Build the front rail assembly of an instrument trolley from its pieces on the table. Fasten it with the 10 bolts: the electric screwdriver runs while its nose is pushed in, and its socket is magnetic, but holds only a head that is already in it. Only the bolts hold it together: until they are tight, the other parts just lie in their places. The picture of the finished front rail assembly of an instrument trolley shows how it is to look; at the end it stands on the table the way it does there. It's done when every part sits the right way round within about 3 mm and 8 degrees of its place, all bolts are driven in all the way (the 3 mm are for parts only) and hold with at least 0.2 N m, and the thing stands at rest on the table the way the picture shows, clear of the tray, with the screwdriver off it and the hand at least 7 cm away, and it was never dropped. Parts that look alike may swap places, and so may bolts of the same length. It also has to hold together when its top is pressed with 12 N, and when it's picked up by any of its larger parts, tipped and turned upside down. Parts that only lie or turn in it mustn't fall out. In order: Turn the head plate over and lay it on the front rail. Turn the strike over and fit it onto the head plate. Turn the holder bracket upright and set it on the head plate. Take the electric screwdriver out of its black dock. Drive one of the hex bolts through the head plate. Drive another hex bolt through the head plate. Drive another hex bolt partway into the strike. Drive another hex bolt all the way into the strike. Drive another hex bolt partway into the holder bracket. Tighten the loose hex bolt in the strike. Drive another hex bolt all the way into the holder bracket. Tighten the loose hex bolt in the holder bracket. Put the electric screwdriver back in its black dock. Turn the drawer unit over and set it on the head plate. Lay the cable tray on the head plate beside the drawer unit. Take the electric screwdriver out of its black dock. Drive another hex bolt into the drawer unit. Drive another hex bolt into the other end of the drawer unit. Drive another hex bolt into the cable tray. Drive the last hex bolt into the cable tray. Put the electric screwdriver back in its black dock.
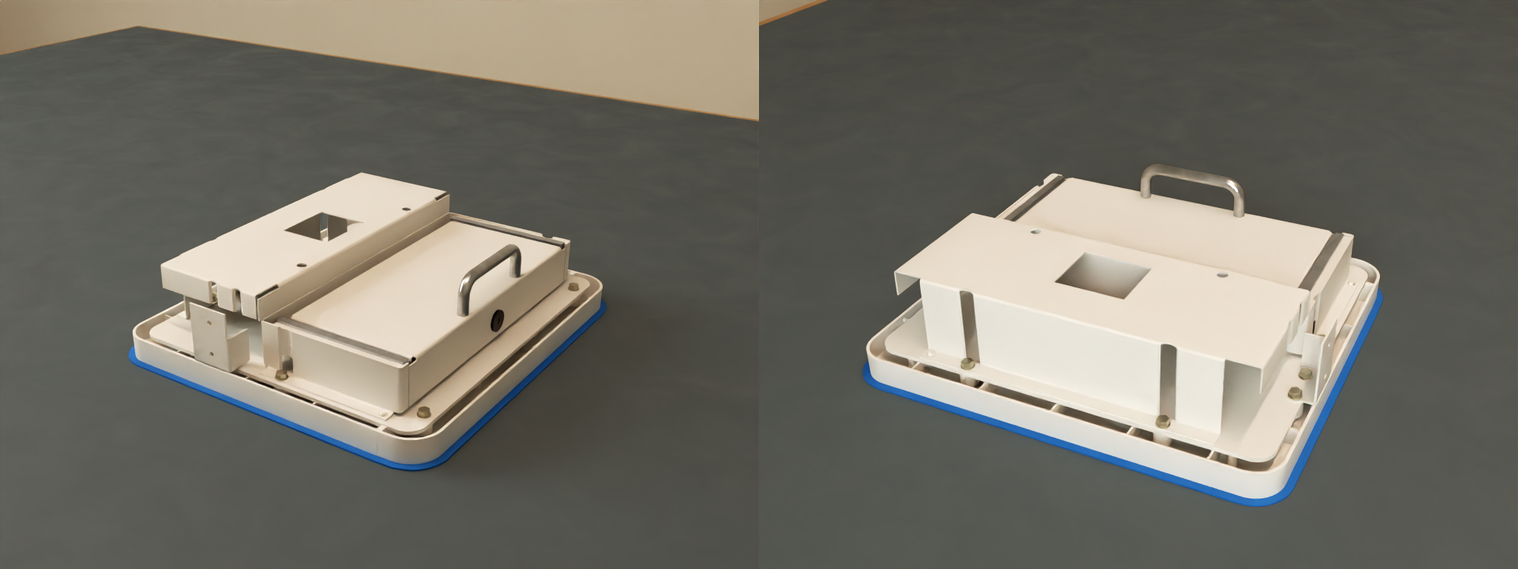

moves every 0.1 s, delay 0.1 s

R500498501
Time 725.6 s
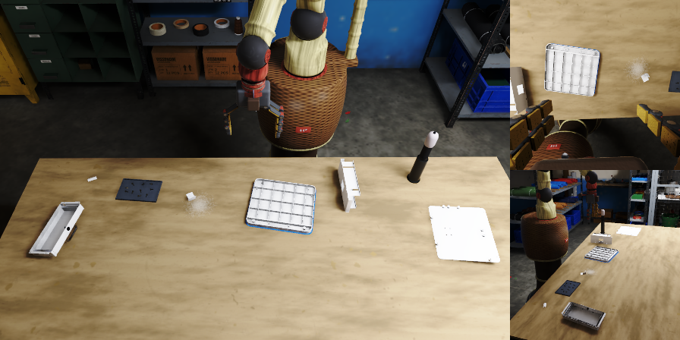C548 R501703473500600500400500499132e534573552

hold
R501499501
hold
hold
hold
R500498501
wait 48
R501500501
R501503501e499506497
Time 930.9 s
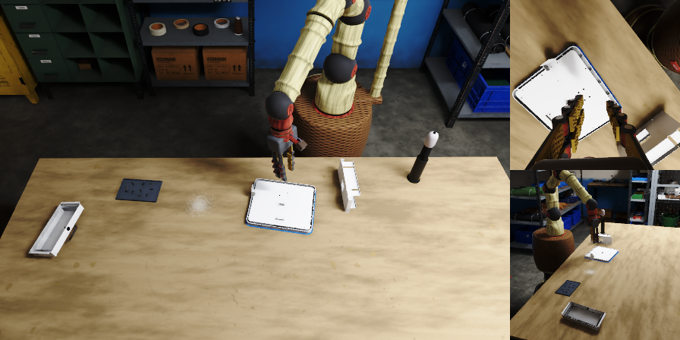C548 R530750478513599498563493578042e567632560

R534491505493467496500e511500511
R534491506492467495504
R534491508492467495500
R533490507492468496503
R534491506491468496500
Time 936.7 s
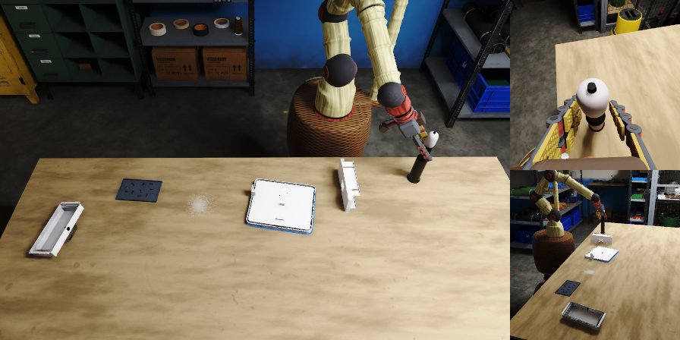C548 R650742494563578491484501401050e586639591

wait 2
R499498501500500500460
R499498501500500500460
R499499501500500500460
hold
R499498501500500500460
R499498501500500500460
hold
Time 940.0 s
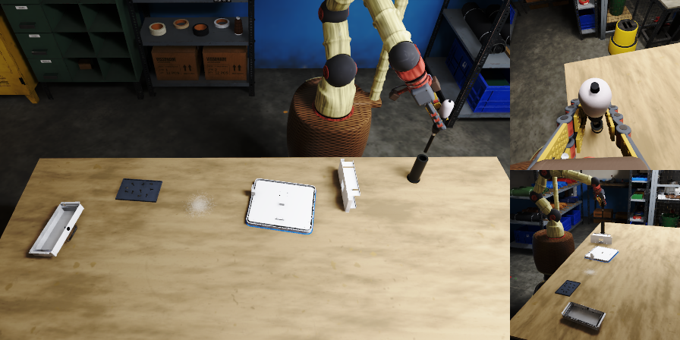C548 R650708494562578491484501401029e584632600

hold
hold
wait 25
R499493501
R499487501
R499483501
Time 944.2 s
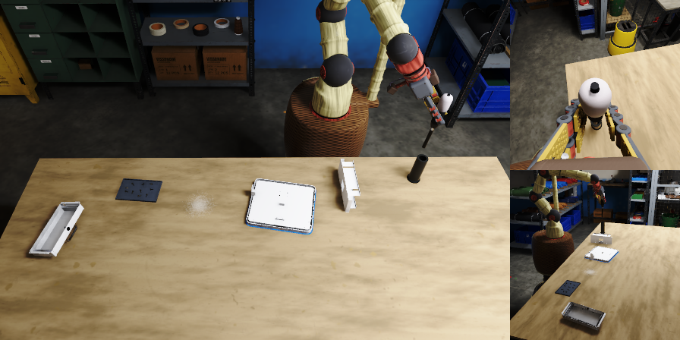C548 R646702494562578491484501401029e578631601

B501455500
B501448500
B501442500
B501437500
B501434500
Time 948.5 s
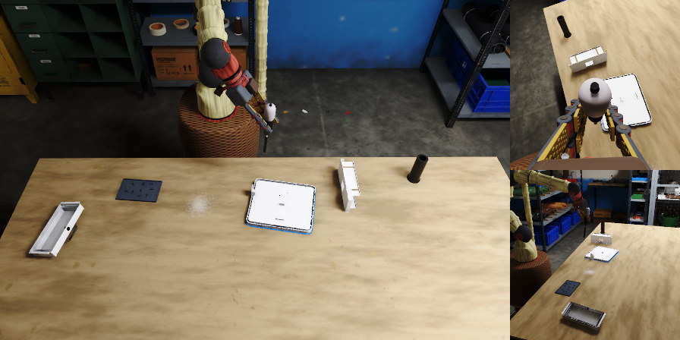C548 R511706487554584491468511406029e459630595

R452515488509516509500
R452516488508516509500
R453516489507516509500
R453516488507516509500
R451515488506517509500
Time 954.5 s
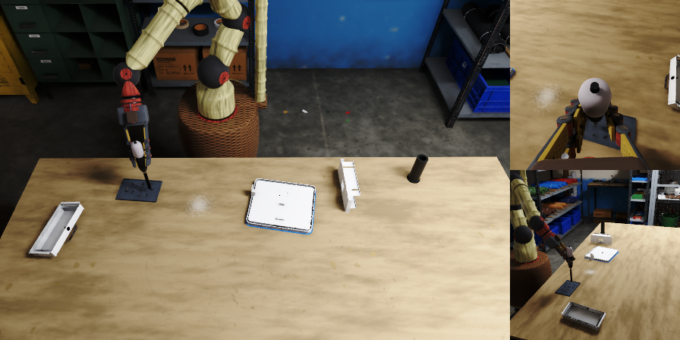C548 R408737477513578438402499479029e461638590

hold
hold
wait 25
R500499501
R499501503
R498502504
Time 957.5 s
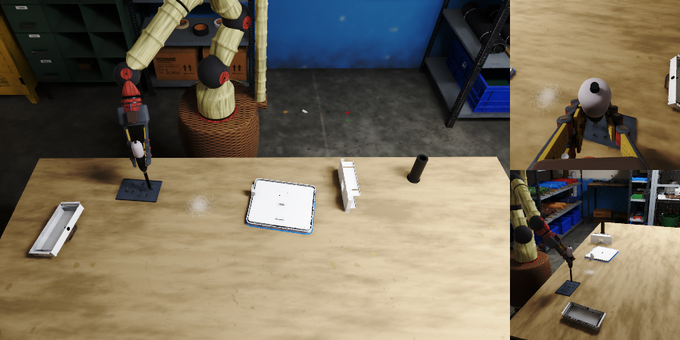C548 R408737477513578438402499479029e461638590

R498503505
R499503505
R500503504
R500502502
R500501502
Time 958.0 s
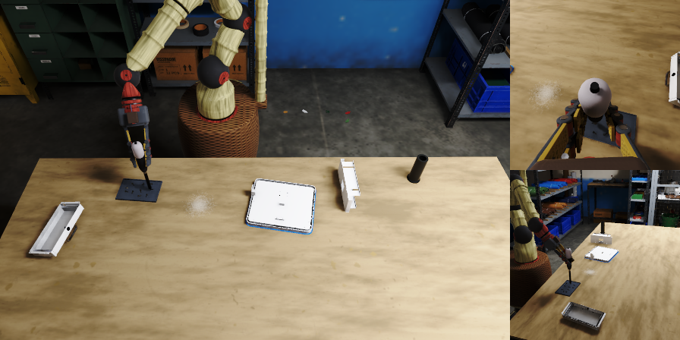C548 R408740478513577438402499479029e461639590

R500501502
hold
R501500501
R501500501
R500498501
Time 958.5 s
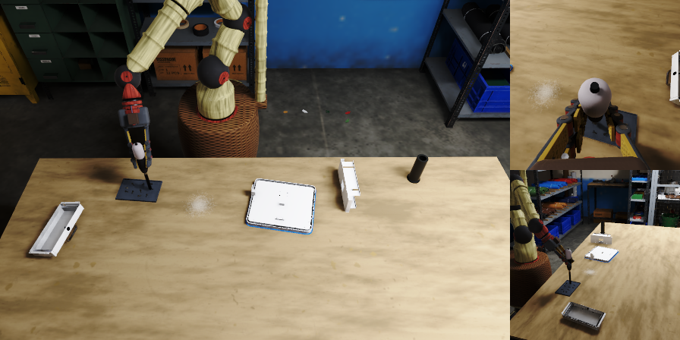C548 R408741479512578438402499479029e461639590

hold
hold
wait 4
R500498501500499500500
R501498502500496500500
R503498502501492501500
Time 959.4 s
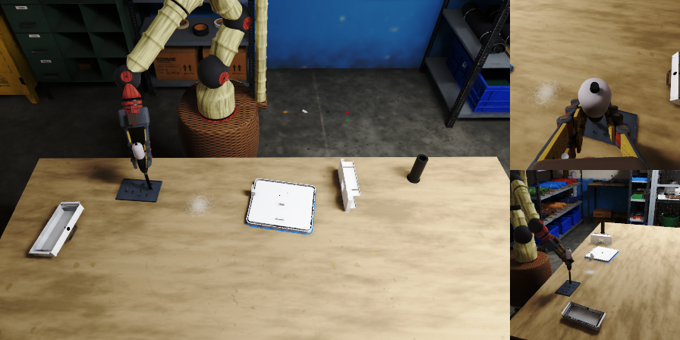C548 R408741479513578438402499479029e461639590

R504499503501488501500
R505499504502484501500
R506499506501482500500
R506499506501481500500
R505499507500481500500
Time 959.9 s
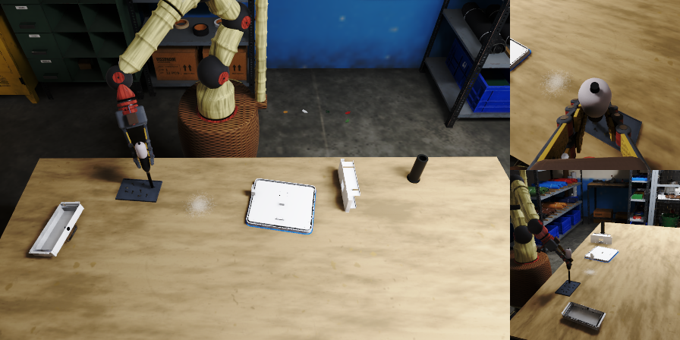C548 R410741480526579445410498456029e457639586

R504499508499482499500
R504499508499483499500
R503499508499486499500
R502499505499491499500
hold
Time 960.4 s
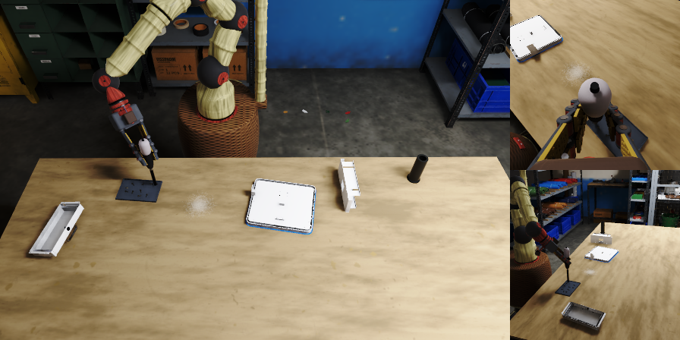C548 R412741484543578455428498430029e450640580

R501499501
hold
Re497495497
hold
hold
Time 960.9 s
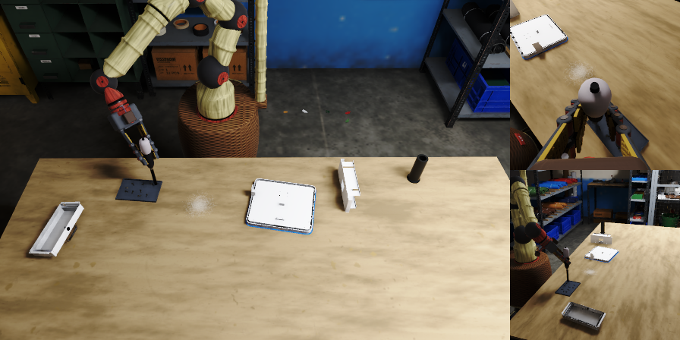C548 R412741485544578455431498428029e449639579

hold
hold
hold
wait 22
R501499501500502500500
R503499502500506501500
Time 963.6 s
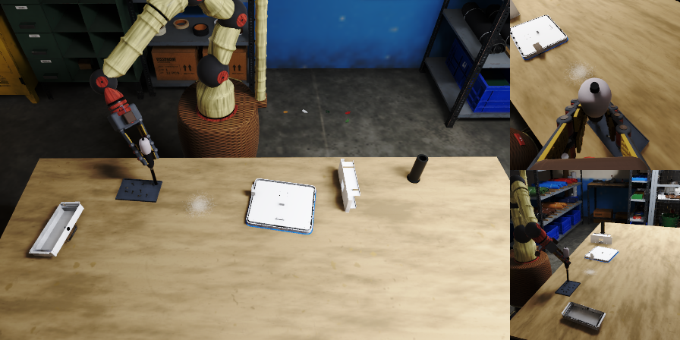C548 R412741485545578456431499428029e449639578

R504499502501509501500
R505498503501510500500
R505499503501510500500
R504499504501510500500
R503499503500508500500
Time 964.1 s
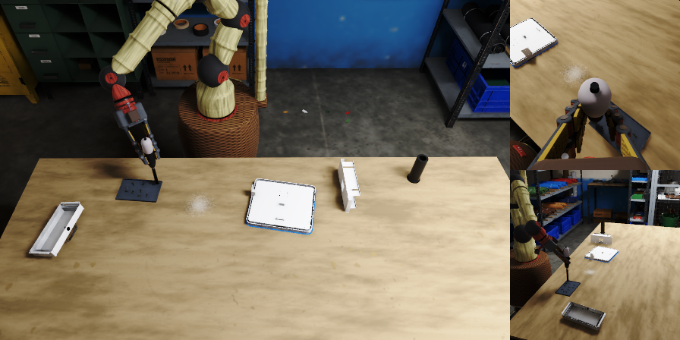C548 R414741485536579450421498439029e455638584

hold
hold
hold
R500499501
hold
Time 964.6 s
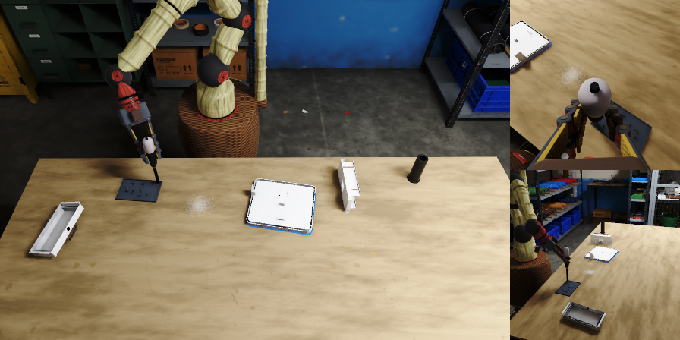C548 R414741486533579448416498445029e457638586

hold
hold
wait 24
R500498501
R500494500501501499500
R498491497503503498500
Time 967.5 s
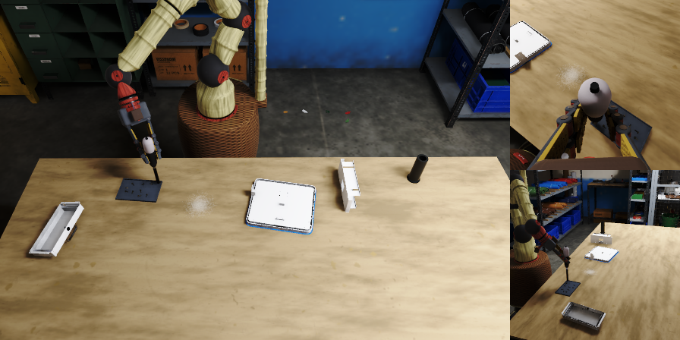C548 R414741486533579448416499445029e457638586

R493492489508507496500
R488497482514512493500
R483502477519516491500
R481505476521520491500
R481507476522522492500
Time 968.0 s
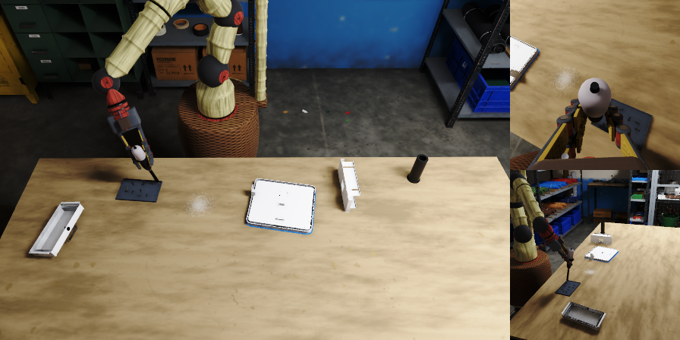C548 R409740477533586462408519465029e449635577

R482509478522523493500
R482511481522524495500
R482512484522524497500
R482513487522524498500
R482513490522524499500
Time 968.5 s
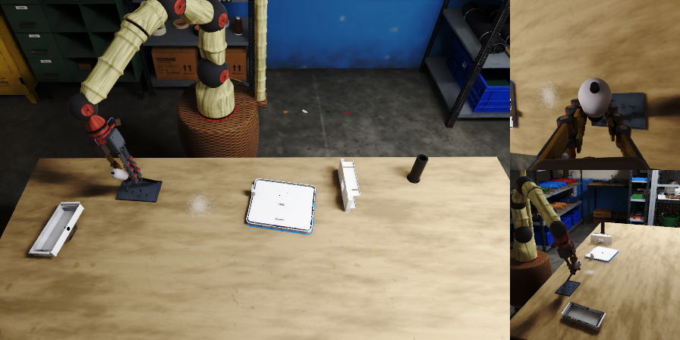C548 R398747466530594487407532518029e434638554

R483513493522524501500
R484513495522524502500
R486511498521523503500
R488509500520521504500
R491505502516516505500
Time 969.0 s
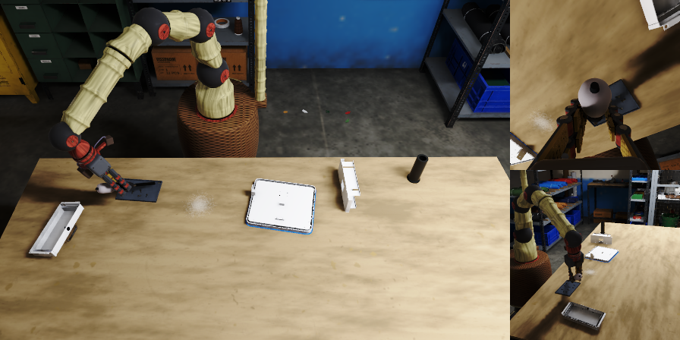C548 R389755462528595514426512566029e423648535

R495503502510511504500
R498499502505506502500
hold
hold
hold
hold
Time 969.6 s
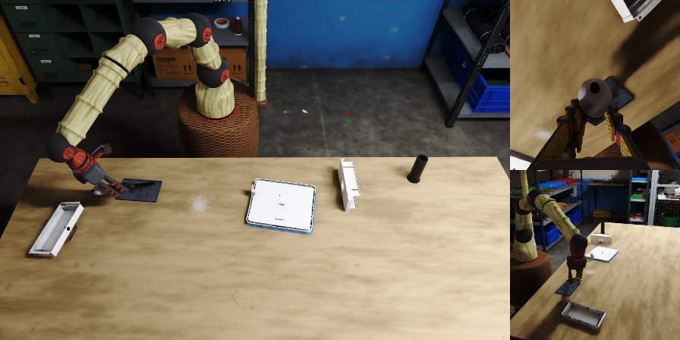C548 R387757462526594523435499576029e420653528

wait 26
R501498501
R502499502
R503499504
R504499504
R504499505
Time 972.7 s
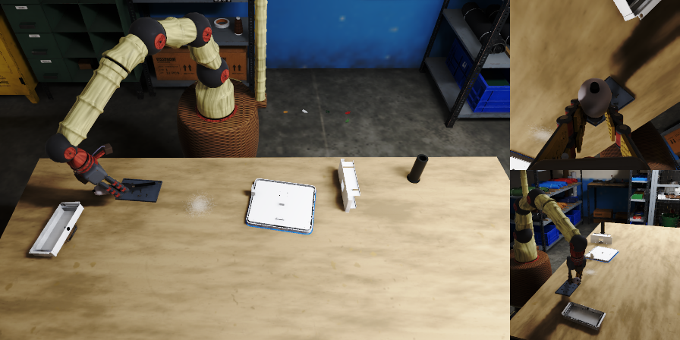C548 R387757463526594523435499576029e421653529

R504500504
R499497499
R498495498
hold
hold
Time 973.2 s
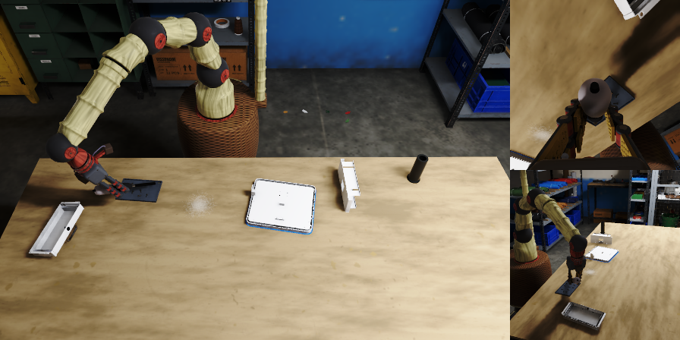C548 R387757463527594523435499576029e421652529

hold
hold
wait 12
R502498502
R503499503
R505499504
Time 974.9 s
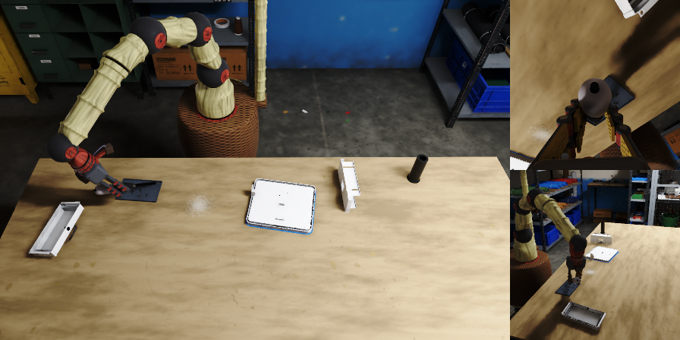C548 R388758464527594523435499576029e421652529

R505498503
R504498503
R503500502
R502501502
R502501501
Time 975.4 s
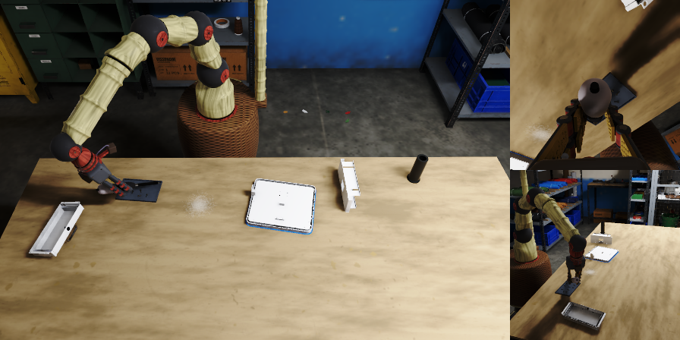C548 R389758465526594523435499576029e422652530

R502500501
R502500501
hold
R501497501
hold
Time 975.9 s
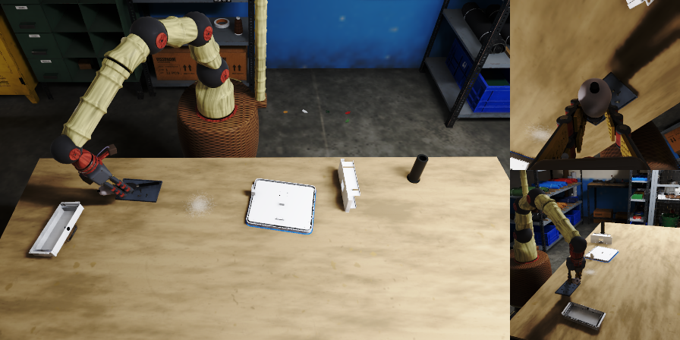C548 R390759465527593524435499576029e421652529

hold
hold
hold
hold
hold
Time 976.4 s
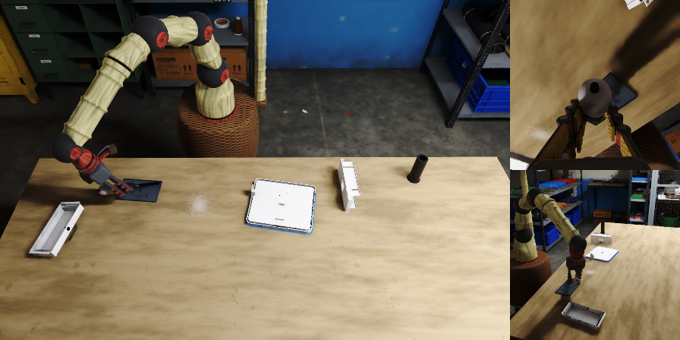C548 R390759465527593524435499576029e422652530

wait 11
R501498502
R502498503
R502498503
R502498503
R501499504
